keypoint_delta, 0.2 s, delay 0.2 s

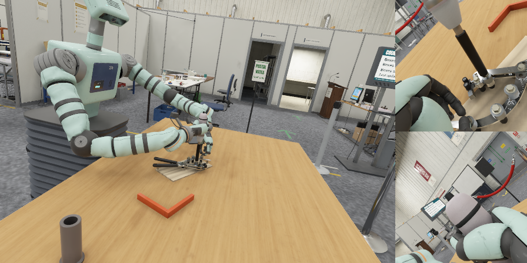R 57 244 921, 12 -11 99, 99 -8 -13, 0, tips 31 55 86, 16 28 62, 5 28 61. L 76 406 939, -19 97 -12, -55 0 84, 0, tips 15 -32 90, 16 -48 92, 5 -36 62. Base. Camera 449, 4 30 95, 99 -14 0

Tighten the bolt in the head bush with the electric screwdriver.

R500503499501498501501498501t497507496i501508481m499512485 L500500500498500503503500496t500500500i500500500m500500500 B500500500
